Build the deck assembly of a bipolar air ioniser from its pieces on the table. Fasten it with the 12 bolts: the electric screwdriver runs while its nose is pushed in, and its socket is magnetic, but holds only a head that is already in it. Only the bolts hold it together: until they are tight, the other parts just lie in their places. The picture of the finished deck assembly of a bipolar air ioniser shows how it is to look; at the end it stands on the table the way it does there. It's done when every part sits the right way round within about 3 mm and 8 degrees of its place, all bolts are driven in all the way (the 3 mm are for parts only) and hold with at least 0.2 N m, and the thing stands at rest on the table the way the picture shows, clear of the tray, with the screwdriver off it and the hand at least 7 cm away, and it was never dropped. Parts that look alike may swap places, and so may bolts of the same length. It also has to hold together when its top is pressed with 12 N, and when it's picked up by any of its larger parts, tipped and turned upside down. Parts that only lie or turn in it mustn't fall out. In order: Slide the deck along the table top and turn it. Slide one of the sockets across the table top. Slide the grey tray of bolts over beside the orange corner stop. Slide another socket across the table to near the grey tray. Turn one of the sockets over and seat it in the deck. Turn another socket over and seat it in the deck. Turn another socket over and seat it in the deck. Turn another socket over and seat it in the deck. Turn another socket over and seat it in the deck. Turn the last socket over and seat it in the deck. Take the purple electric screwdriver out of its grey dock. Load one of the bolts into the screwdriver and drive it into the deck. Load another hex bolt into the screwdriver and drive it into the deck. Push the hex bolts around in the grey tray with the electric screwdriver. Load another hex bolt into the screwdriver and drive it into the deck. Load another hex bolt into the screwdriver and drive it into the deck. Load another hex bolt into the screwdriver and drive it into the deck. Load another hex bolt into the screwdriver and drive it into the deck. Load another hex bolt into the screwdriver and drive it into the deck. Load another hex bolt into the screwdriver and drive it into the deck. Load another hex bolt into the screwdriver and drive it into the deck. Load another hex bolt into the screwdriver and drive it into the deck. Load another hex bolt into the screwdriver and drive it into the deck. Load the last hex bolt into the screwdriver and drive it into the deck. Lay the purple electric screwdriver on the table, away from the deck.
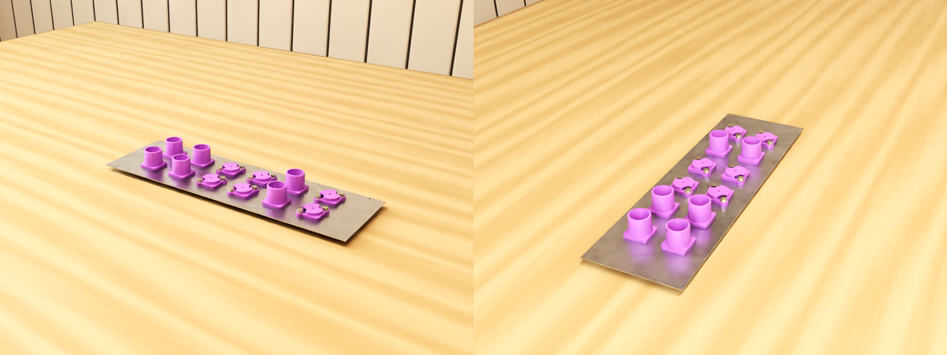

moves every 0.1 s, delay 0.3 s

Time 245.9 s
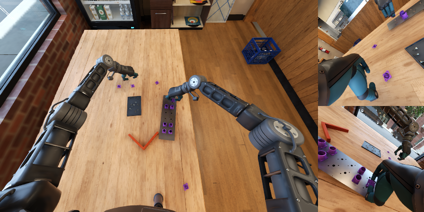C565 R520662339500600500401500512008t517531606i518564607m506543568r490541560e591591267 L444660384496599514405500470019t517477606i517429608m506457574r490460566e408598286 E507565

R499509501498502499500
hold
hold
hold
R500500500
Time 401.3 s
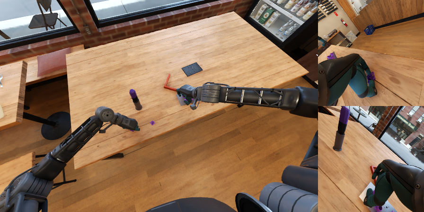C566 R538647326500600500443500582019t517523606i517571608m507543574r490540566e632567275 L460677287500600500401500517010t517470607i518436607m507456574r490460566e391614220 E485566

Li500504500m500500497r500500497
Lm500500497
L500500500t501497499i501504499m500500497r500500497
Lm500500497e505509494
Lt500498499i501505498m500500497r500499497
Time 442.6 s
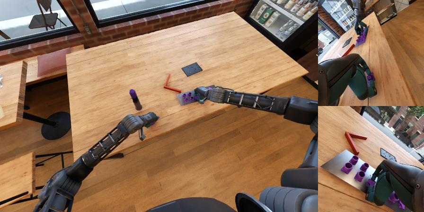C566 R571674343501600498474502597006t517532606i518562607m507544567r490542560e635576270 L492677297500600500424500435009t517470606i518438608m507455563r490457556e408630219 E485566

hold
hold
R500500500
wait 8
R500500500499500501500
R500501500498500503500
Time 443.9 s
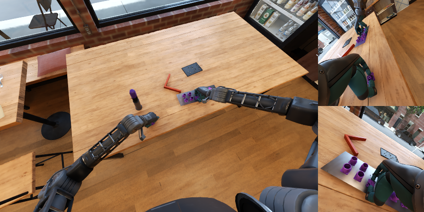C566 R571675344495600496474502597006t517531606i518562607m507544567r490542560e636576270 L492677297500600500424500435009t517470606i518438608m507455563r490457556e408630219 E485566

R501502501497500505500t500502499i500498500
R501501501498500504500t500501500i500499500
R500500501499500502500t500499500i500501500
R500500500t500496501i500504500
R501499500t500496500
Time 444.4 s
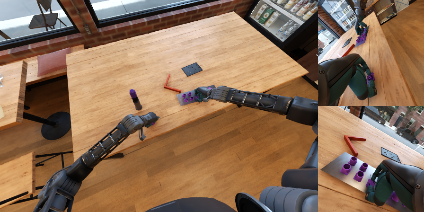C566 R571675344490599493474504596007t517531607i518562608m507544567r490542560e636575270 L492677297500600500424500435009t517470606i518438608m507455563r490457556e408630219 E485566

hold
Ri499502500
Ri499502500
R500499500t500497500i499505500m500500501r500500501e499497502
R500493500m500500504r500499503 Lt500497499i501506498
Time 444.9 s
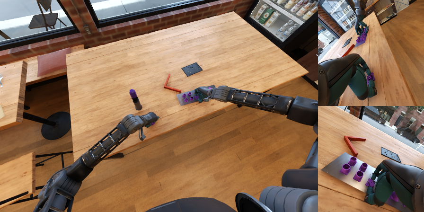C566 R571675344489599493474504596012t517527607i518565607m507544567r490542560e636575269 L492677297500600500424500435009t517470606i518438608m507455563r490457556e408630219 E485566

R501485500t499497500i499504500m500500505r500499505
R505480501i500502500m500500505
R508480502t500499500r500500503
R506488502
R502496500
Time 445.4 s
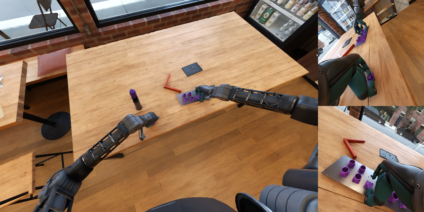C566 R572669344489599493474504596019t517524607i517571607m507544572r490540564e637572267 L492677297500600500424500435008t517470607i518439608m507455563r490457556e408630219 E485566

hold
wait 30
Lt501497498i501505498
hold
hold
Lt500497498
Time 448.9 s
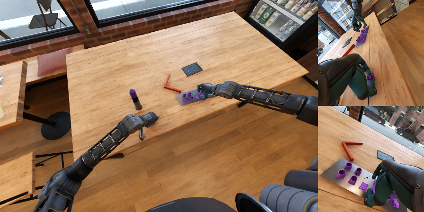C566 R574666344489599493474504596019t517523607i517571607m507544574r490541566e638572266 L491677297500600500424500435008t517470607i518439608m507455563r490457556e408630219 E485566

hold
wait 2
R493491495500502499500 L500490500
R484478489501505497500 L501473500500499500500
R477468484503506496500 L506461506500496500500
R473464481503507495500 L512458513499492500500
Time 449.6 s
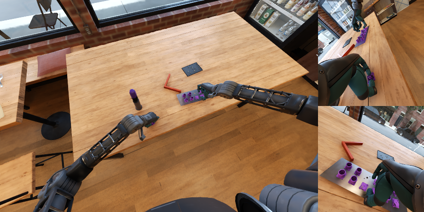C566 R574665344489599493474504597019t517523607i517571607m507544574r490541566e639571265 L491676297500600500424500435008t518470607i518439608m507455563r490457556e408630220 E485566

R474464481501508496500 L520459519500489500500
R475466483499508498500 L524462521500487500500
R480473487496507503500e497492505 L525464522500486498500
R486481491492507509500 L524466521501487496500
R492488495490507512500 L520473518502490492500
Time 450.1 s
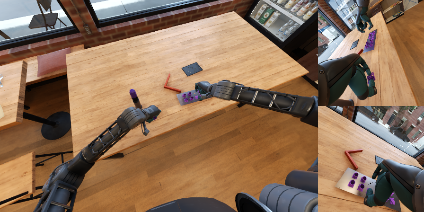C566 R561648335495600497487502599019t517523607i517571607m507544574r490541566e639569265 L498656303500600500433500426008t518469607i518439608m507455563r490457556e415628231 E485566

R496492498489507513500 L515483513503493487500
R496493499489506513500 L510489509504495484500
R496494499490506513500 L509492507504496483500
R497495500490506514500 L509493507504497483500
R498496500490506514500 L509495506504498483500
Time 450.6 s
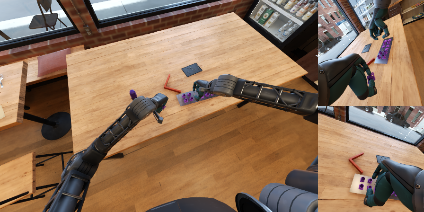C566 R554641331476596483499517599019t517523607i517571607m507544574r490541566e639569264 L508644313515599503449511415008t518469607i518439608m507455563r490457556e423631235 E485566

R498496500490505513500 L508496505505498482500
R498496500490505513500 L507496505505498482500
R498497500490506514500 L508497504504498483500
R498498500490506514500 L508498505504498483500
R498499500490505513500 L508499504505498483500
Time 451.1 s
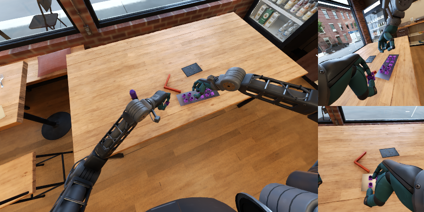C566 R551638331451582470503536593019t517523607i517571607m507544574r490541566e640570261 L514640317546588512461532414008t518469607i518439608m507455563r490457556e424637227 E485566

R498499500490505513500 L508499504505498483500
R497498500489506514500 L508498504504499482500
R498498500489506514500 L507498505504499482500
R498499500490505513500 L507499505505498483500
R497499500490505513500 L508499504505499483500
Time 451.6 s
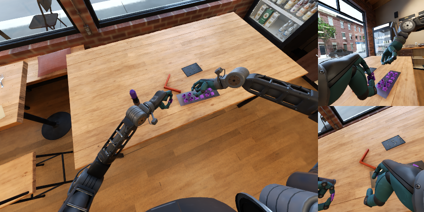C566 R549636330429560463501554584019t517523607i517571607m507544574r490541566e641571260 L519638320570568520476550416008t518469607i518439608m507455563r490457556e426641220 E485566

R496498499490506514500 L510499504504499482500e482490517
R495498499490506514500e500502500 L509499505504498483500
R494498498490506513500 L508500504504498483500
R492498498490505513500 L506499506504498483500
R486501495491505512500 L507499506505498483500
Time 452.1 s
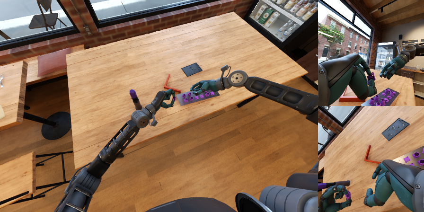C566 R546634330413532462493568573019t517523607i517571607m507544574r490541566e641573260 L525636323588540527497561420008t518469607i518439608m507455563r490457556e420636227 E485566

R480500492493504509500 L511499503505499482500
R478500491496502505500 L511499503504499482500
R478501492 L510499505504499483500
R484500495 L507499503503499488500i501506497
hold
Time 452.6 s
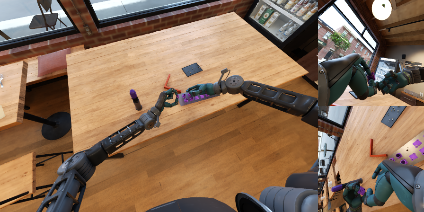C566 R540631327406508466484577562019t517523607i517571607m507544574r490541566e640573262 L531633325595507532520564426007t518469607i518439608m507455563r490457556e424628237 E485566

hold
hold
R500500500
hold
hold
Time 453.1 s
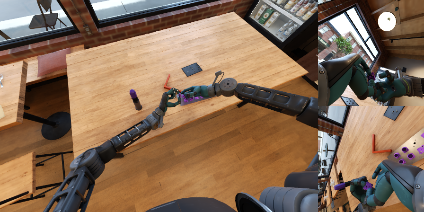C566 R534631325406507466484577562019t517523607i517571607m507544574r490541566e640574264 L533632326594493533530563428007t518469607i518439608m507455563r490457556e430629238 E485566

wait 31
R497500498501501500500i500499500
R492501495503504499500
R489501494503505498500t500502500
R489501495t500504499i500498499m500500498r500500498
R491501497501501499500m500500497r500500497
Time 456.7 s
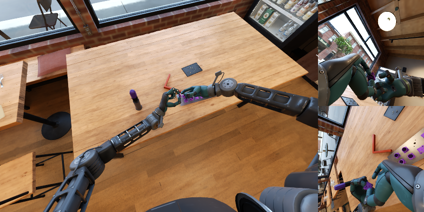C566 R533631325406508468485576563019t517523607i517571607m507544574r490541566e640574263 L533632326594493533530563428007t518469607i518439608m507455563r490457556e430629238 E485566

Ri500498500m500500497r500500497 L500500501
Rm500500497r500500497
Rt500501500i500499500m500500497
Rt500501500i500499500r500501498
Rt500502500i500498500
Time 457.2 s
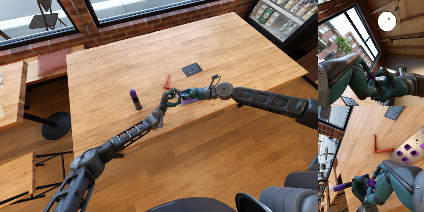C566 R529632323405510472489575566014t517527606i517568607m507544571r490541563e640573264 L533632326594493533530563428007t518469607i518439608m507455563r490457556e430629238 E485566

Rm500500499
Ri500498500
Rt500501500
Rt500502500i500498500
hold
Rr500500499
Ri501498499 Lt499498498
Rt501502499
hold
Ri500498500
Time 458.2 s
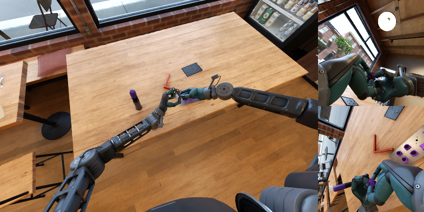C566 R529632323405510472489575565009t517530606i518565607m507544567r490542560e640573264 L533632326594493533530563428007t518469607i518439608m507455563r490457556e430629238 E485566

Rt500501500
hold
Ri500497499 Lt500498499i501505498
Rt500502500 Lt500499499i500502499
Lt500501500i500499500
Lt500503501i500497500
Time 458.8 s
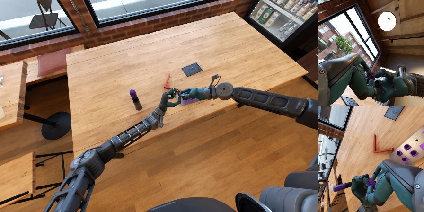C566 R529632323405510472489575565009t517531606i518565608m507544567r490542559e640573264 L533632326594493533530563428007t518469607i518439608m507455563r490457556e430629238 E485566

Lt499505501i499495500
Lt499507500i499492500m500501504r500501504
Lt499504500i499495500m500502507r500501505
Lt500501499m500502507r500501506
Lm499500506r500501505
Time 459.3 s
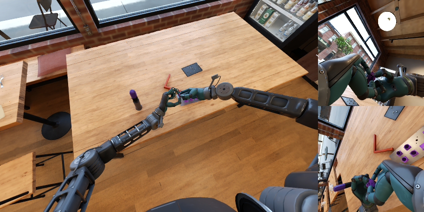C566 R529632323405510472489575565008t517531606i518564607m507544567r490542559e640573264 L533632326594493533530563428015t517475607i517433608m507455564r490458557e430629239 E485566

Lm499499504r500501505
R501500500t500503499 L499500500m500499503
R510499503501499499500 L491500496500500501500
R522498507502498497500 L481501492500500502500
R522499507505497492500 L478503491498500507500e471496492
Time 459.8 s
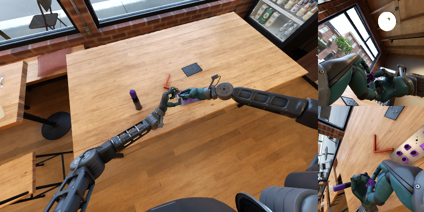C566 R529632323405510472489575566008t517531606i518564607m507544567r490542559e640573264 L533632326594493533530563428017t517476606i517431608m506456573r490460565e430629238 E485566

R515500505509495488500e502492497 L483502493497501512500
R508500504510494486500 L488500496497502514500e475492494
R505501503510494485500e499493502 L492500498497502515500
R505502501510493485500 L494501497496501516500e484500491
R504501502510493486500e498493503 L494499497496501515500
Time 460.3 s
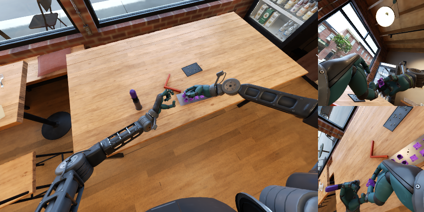C566 R537633327410529468496568573008t517531607i518564607m507544567r490542559e640572261 L523634323595509531519564426017t517476606i517431608m506456574r490460566e415627235 E485566

R504502502509494487500 L495501497496501514500e496514483
R503500502509495488500e498494504 L499497497497502512500e512530473
R504502501508496488500 L499500495497502512500e531545461
R504500501509495487500 L496499496497501513500e541537461
R505504500509494486500 L493504498497501515500
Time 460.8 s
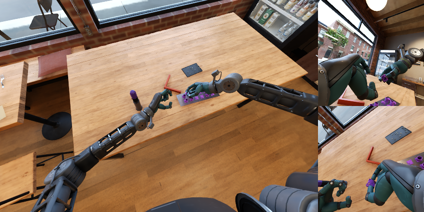C566 R540637327425556466502554584008t517531607i518564607m507544567r490542559e640572262 L520637321589536527499561421017t517476606i517431608m506456574r490460566e413633227 E485566

R503503501510493486500 L492502498496501515500e519510490
R502503502510493485500i500498500 L493501499496501515500
R503503501510494485500 L496501498496501515500
R504502501510494486500 L496501498496501516500
R504503501510494486500 L495501498496501516500
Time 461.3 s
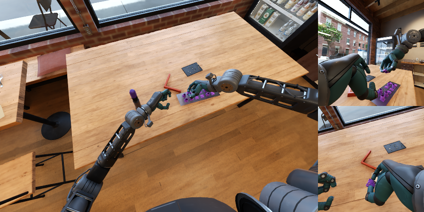C566 R544636328446579471504537593008t517531607i518564607m507544567r490542559e639566265 L517636319577560523482554417017t517476606i517431608m506456574r490460566e427641215 E485566

R504504502510493485500 L495500498496501515500
R505505503510493485500 L496501498496501515500
R506506504510493486500 L497501498496502516500
R507508505510493486500 L497502497496502516500
R508511506510493486500e494498508 L496502497496501515500
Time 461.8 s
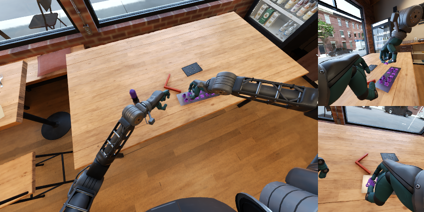C566 R547639329473595483500518598008t517531606i518564608m507544567r490542559e637566268 L514637317557581516467540414017t517476606i517431608m506456574r490460566e427639221 E485566

R511517510510492487500 L495502497496501515500
R516524516509491489500i501497499 L496502497496502515500
R522531523505491494500 L496502498496502515500e497488522
R525534529501492499500e498506503 L496502498496501516500
R525535530500493500500 L496502498496501516500
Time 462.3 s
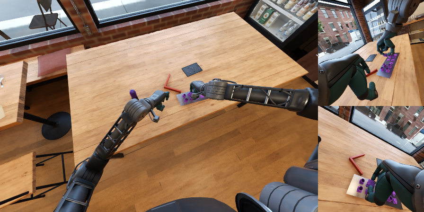C566 R554648335498600499487501599008t517531606i518564608m507544567r490542559e635567271 L511639315532595508456522413017t517476606i517431608m506456574r490460566e427634230 E485566

R523533529501493500500e495510506 L497501497497502515500t500502500i500498499
R520529524500494501500 L497502498497501513500
R515521518500495501500 L498502498497501509500i500499500
R508510510 L500500499498501505500
hold
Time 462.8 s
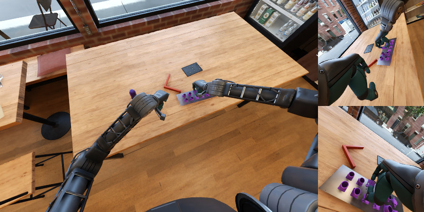C566 R567666351500600499473501596008t517531606i518564608m507544567r490542559e632571274 L508640314503600501450502413020t517477606i517429607m506456574r490460566e428628240 E485566

hold
R500500499
hold
hold
R500500500
